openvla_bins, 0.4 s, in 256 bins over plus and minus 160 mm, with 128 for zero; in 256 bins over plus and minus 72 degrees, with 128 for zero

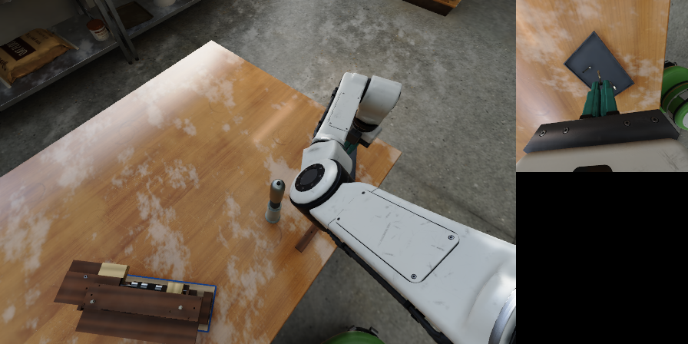R 292 -77 766, 0 46 89, 72 62 -33, 6. Base. Head -24 62. Camera 717, 0 -47 -88

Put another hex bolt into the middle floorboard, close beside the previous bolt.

109 121 77 128 138 147 0 128 128 128 128 128
